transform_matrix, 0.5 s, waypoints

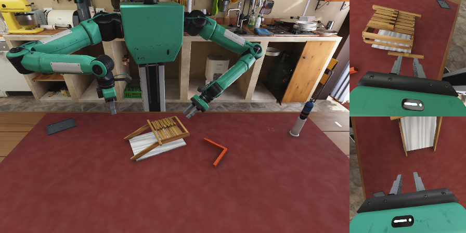R 445 -261 217, -1 0 -100, 99 17 -1, 32. L 382 123 77, 14 -81 -57, -99 -17 -1, 32. Base. Camera 1194 -164 700, -77 21 -60, 25 97 1
right matrix: -0.169 0.986 -0.007 0.445 0.986 0.169 -0.003 -0.261 -0.002 -0.007 -1.000 0.217; gripper: 0.032
left matrix: 0.089 -0.985 0.145 0.382 -0.568 -0.169 -0.806 0.123 0.818 -0.011 -0.575 0.077; gripper: 0.032
base: 0.000 0.000 0.000

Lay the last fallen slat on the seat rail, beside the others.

right matrix: -0.169 0.986 -0.007 0.444 0.986 0.169 -0.003 -0.261 -0.002 -0.007 -1.000 0.217
left matrix: 0.094 -0.984 0.150 0.388 -0.568 -0.177 -0.804 0.095 0.818 -0.009 -0.575 0.038
